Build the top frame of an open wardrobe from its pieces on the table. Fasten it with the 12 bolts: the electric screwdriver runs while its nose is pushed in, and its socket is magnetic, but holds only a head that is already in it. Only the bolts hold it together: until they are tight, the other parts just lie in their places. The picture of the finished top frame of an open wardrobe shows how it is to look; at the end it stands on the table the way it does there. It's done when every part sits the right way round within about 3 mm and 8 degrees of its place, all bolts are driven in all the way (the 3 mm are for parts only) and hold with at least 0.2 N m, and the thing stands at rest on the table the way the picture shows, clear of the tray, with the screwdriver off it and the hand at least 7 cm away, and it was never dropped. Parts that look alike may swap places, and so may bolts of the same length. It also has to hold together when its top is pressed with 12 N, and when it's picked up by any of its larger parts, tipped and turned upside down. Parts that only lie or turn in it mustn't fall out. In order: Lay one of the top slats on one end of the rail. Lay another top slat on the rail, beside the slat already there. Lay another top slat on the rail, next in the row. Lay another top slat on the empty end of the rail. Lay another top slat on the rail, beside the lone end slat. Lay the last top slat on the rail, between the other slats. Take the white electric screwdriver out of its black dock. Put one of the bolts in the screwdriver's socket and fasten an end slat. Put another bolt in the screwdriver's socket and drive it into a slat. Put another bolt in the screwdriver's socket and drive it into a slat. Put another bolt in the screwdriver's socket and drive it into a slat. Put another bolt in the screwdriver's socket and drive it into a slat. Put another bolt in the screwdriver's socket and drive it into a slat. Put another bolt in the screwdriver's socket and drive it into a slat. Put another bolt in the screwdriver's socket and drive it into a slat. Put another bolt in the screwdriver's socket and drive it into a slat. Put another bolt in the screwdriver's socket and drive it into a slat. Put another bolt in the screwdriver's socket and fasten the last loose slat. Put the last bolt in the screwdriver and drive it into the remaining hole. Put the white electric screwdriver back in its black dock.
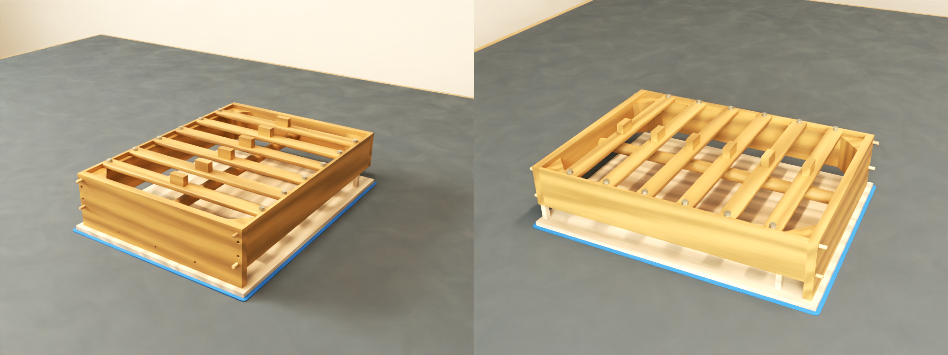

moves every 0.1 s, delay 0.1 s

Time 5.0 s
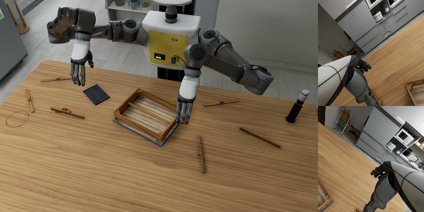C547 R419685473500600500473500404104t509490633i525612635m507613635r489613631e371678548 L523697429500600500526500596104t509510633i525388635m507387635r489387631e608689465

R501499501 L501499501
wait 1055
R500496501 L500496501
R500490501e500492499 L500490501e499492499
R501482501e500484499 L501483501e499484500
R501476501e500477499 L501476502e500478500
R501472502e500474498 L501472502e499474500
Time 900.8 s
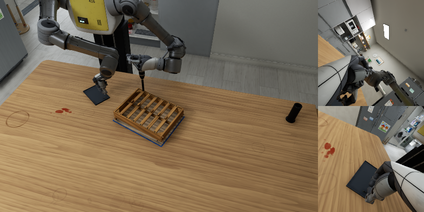C547 R420752514505599487436513576000t518541622i519560624m506547580r489543572e363670537 L463694521417485554552514584000t525417620i525415601m506465563r488468558e527736598

hold
hold
L501501501
L501502501
hold
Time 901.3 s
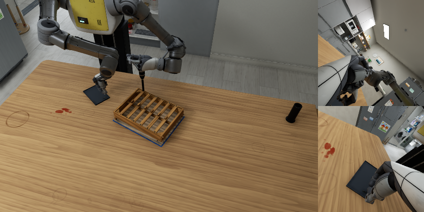C547 R420752514505599487436513576000t518541622i519560624m506547580r489543572e363670537 L463694521417485554552514584000t525417620i525415601m506465563r488468558e527736598

hold
hold
hold
hold
L500502501
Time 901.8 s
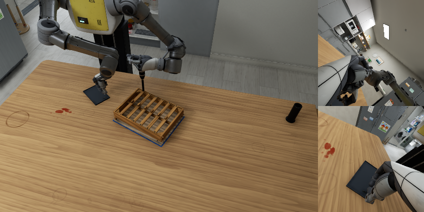C547 R420752514505599487436513576000t518541622i519560624m506547580r489543572e363670537 L463694521417485554552514584000t525417620i525415601m506465563r488468558e526736598

hold
hold
L500502500
hold
hold
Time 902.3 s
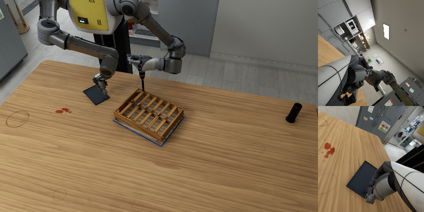C547 R420752514505599487436513576000t518541622i519560624m506547580r489543572e363670537 L463694521417485554552514584000t525417620i525415601m506465563r488468558e526736598

hold
hold
hold
hold
hold
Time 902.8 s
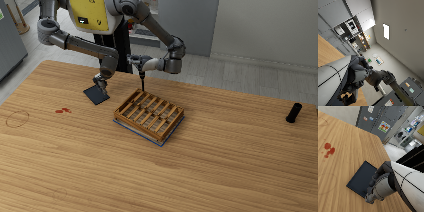C547 R420752514505599487436513576000t518541622i519560624m506547580r489543572e363670537 L463694521417485554552514584000t525417620i525415601m506464563r488467558e526736598

hold
hold
hold
hold
hold
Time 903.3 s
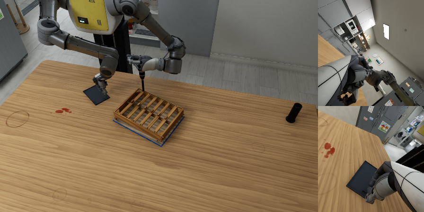C547 R420752514505599487436513576000t518541622i519560624m506547580r489543572e363670537 L463694521417485554552514584000t525417620i525415601m506464563r488468558e526736598

hold
hold
hold
hold
hold
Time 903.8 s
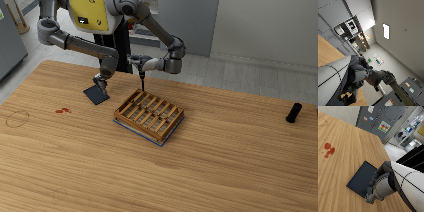C547 R420752514505599487436513576000t518541622i519560624m506547580r489543572e363670537 L463694521417485554552514584000t525417620i525415601m506464563r488468558e526736598

hold
hold
hold
hold
hold
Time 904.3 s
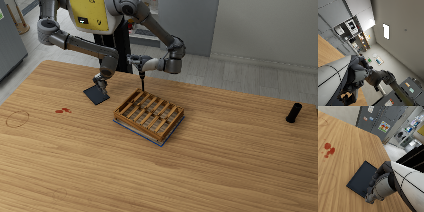C547 R420752514505599487436513576000t518541622i519560624m506547580r489543572e363670537 L463694521417485554552514584000t525417620i525415601m506464563r488468558e526736598

hold
hold
hold
hold
hold
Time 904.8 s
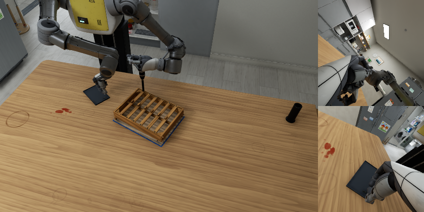C547 R420752514505599487436513576000t518541622i519560624m506547580r489543572e363670537 L463694521417485554552514584000t525417620i525415601m506464563r488468558e526736598

hold
hold
L500501501
L501499500
L501497500
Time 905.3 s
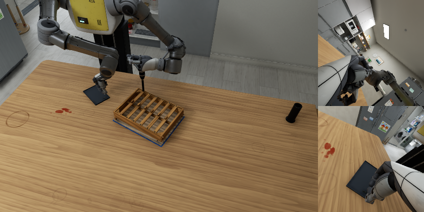C547 R420752514505599487436513576000t518541622i519560624m506547580r489543572e363670537 L463694521417485554552514584000t525417620i525415601m506465563r488468558e526736598

L501497500
L501497500
L500497500
L500496500
L499495501
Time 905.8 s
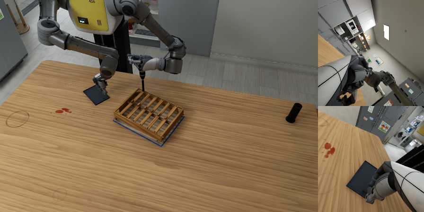C547 R420752514505599487436513576000t518541622i519560624m506547580r489543572e363670537 L464693521417483554552514584000t525417620i525415601m505465563r488468558e527736598

L499494502
L499494502
L499495502
hold
hold
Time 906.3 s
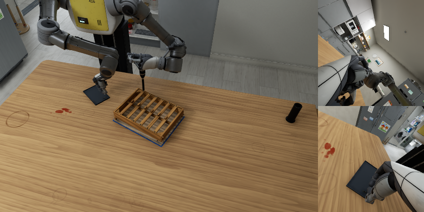C547 R420752514505599487436513576000t518541622i519560624m506547580r489543572e363670537 L464691521417482554552513584000t525417620i525415601m505465563r488468558e527735597

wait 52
R499501501
R498507501500498500500
R498514500500497500500
R497517500500496500500
R497516500500496500500
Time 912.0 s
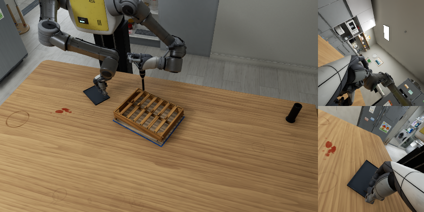C547 R419755514505599488435513575000t518541622i519560624m506547580r489543572e363672537 L464691521417482554552513584000t525417620i525415601m505465563r488468558e527735597

R497513501
R498510501
R499508501
R499506501
R499503502
